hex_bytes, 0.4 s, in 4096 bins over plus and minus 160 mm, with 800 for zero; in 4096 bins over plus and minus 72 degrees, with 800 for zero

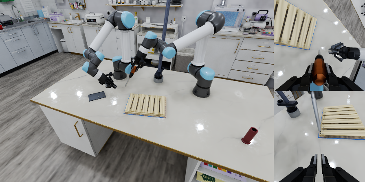R -218 697 1008, 68 73 8, -3 14 -99, 10. L -31 533 1014, -46 89 -7, -88 -46 -11, 29. Camera 805, -2 60 80, 100 3 0

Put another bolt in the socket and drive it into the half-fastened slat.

5327666EE70D621AF6E1F9974986C793C803807E1F
